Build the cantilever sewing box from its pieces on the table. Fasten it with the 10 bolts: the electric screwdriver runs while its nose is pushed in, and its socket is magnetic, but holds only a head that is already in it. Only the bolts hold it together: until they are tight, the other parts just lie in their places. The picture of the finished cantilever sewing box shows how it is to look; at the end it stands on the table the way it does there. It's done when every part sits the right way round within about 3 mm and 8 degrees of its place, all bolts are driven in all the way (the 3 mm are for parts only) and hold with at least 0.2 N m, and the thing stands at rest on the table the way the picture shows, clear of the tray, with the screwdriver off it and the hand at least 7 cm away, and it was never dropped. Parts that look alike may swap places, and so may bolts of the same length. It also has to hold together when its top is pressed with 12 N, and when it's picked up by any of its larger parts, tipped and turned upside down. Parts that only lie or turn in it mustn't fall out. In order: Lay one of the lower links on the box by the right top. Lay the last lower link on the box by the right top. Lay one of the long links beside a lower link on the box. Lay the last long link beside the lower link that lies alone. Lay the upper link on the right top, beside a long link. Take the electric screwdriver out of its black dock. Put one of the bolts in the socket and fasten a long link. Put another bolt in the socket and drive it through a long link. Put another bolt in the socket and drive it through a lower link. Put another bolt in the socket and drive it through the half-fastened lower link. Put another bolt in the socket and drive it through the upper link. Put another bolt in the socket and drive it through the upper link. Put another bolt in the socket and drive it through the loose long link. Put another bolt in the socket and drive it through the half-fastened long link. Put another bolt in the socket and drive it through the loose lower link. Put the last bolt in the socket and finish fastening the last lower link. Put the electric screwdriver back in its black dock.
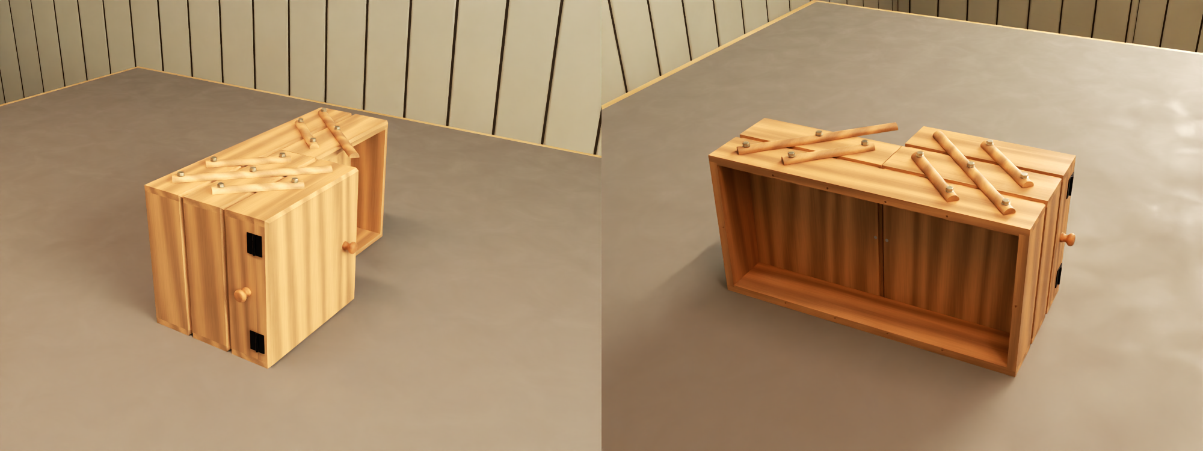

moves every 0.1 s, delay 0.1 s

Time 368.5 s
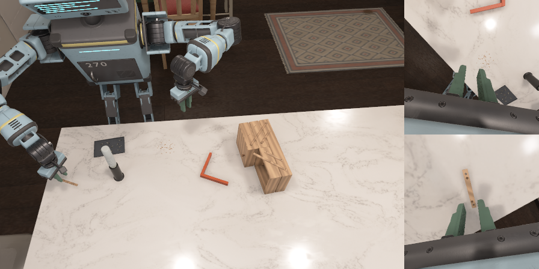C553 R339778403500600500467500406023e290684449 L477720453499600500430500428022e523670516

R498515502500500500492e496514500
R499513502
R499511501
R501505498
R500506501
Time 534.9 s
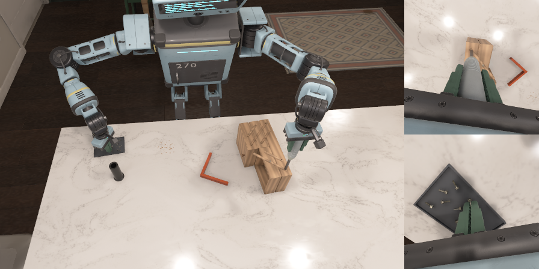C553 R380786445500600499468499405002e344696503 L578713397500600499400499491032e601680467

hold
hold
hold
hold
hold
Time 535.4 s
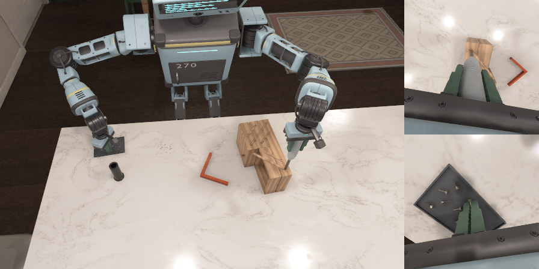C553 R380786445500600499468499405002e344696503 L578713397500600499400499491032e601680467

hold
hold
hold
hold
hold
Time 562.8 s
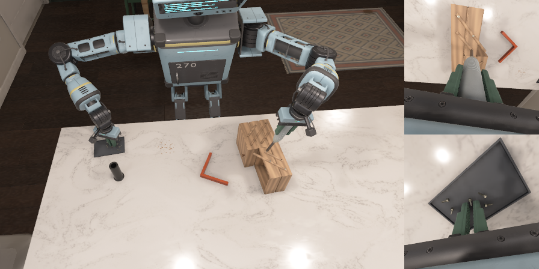C553 R383786453500600500404500527008e343693506 L569710413482598510402483491032e609676475

R500502500500500500492
L499503500499500498500
L496502502498500496500
L493501504497500495500
L492501506496500494500
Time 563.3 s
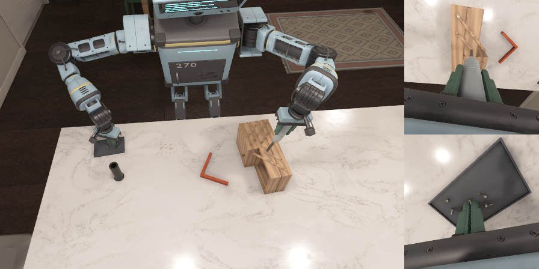C553 R383786453500600499404500527002e343693506 L568710414484598509402484491032e610676476

L491498506496500494500
L491497506497500494500e499492501
L490498505497500494500
L491498504497500495500
L494499503498500496500
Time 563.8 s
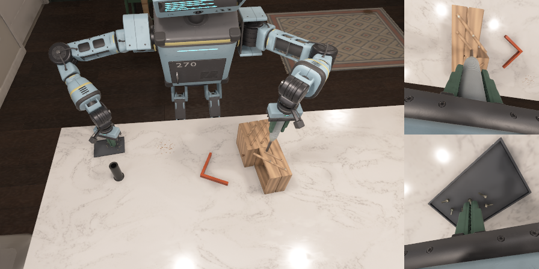C553 R383786453500600499404500527002e343693506 L563710417495600502400496492032e610673476

L496498501
L498499500
L499500500
hold
hold
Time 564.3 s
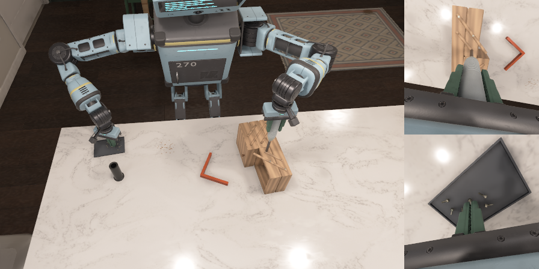C553 R383786453500600499404500527002e343693506 L562710417499600500400499492032e609673476

hold
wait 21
L499500500
L499502500
L499504500
L499505500
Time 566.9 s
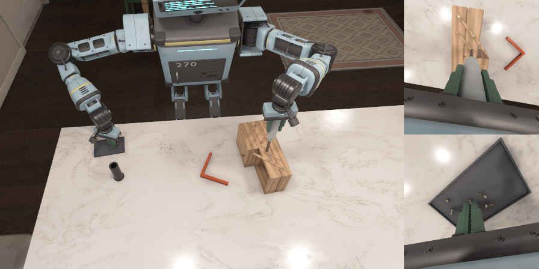C553 R383786453500600499404500527002e343693506 L562711417500600500400500492032e609673476

L499505500
hold
L499504500
L499505500
hold
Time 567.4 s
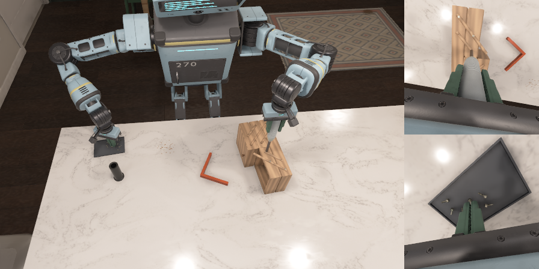C553 R383786453500600499404500527002e343693506 L562711417500600499400500492032e609673476

hold
hold
hold
L499505500
hold
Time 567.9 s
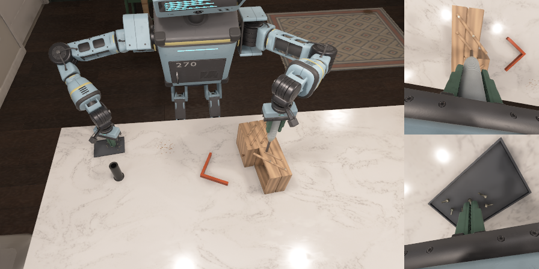C553 R383786453500600499404500527002e343693506 L562711417500600499400500492032e609674476

hold
hold
L499505500
hold
hold
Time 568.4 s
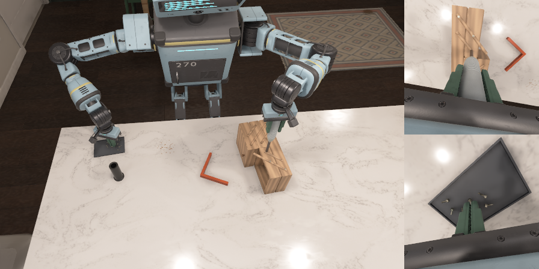C553 R383786453500600499404500527002e343693506 L562712417500600499400500492032e609674476

hold
L499505500
hold
hold
hold
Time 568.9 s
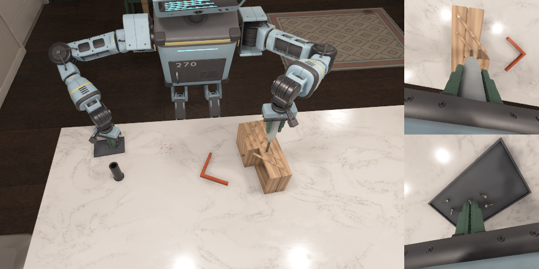C553 R383786453500600499404500527002e343693506 L562712417500600499400500492032e609674476

L499505500
hold
hold
L499505500
hold
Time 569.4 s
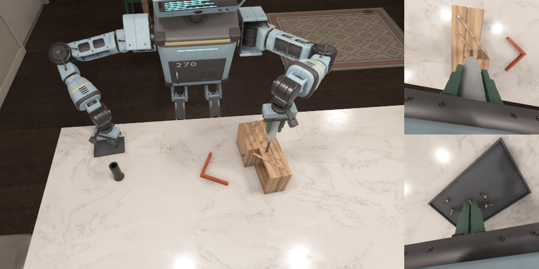C553 R383786453500600499404500527002e343693506 L562712417500600499400500492032e609674476

L499505500
hold
L499505500
hold
L499506500
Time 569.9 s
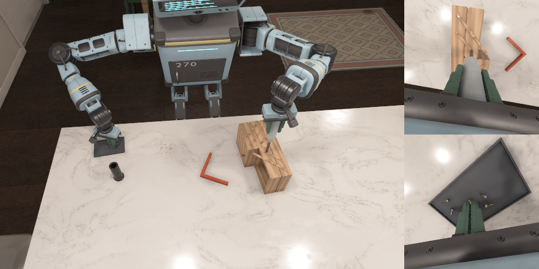C553 R383786453500600499404500527002e343693506 L562712417500600499400500492032e609674476

hold
hold
hold
hold
hold
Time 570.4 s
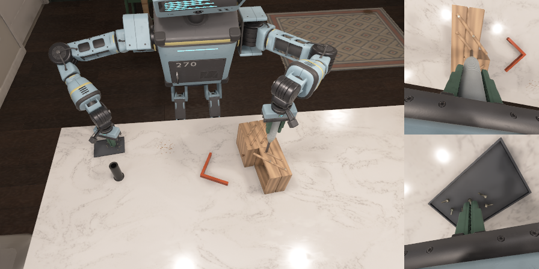C553 R383786453500600499404500527002e343693506 L562713417500600499400500491032e609674476

hold
hold
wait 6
Le492552488
hold
hold
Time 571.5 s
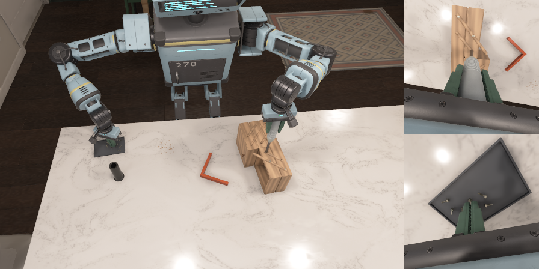C553 R383786453500600499404500527002e343693506 L561713417501600499400501493032e609679474

hold
L500505500
hold
hold
hold
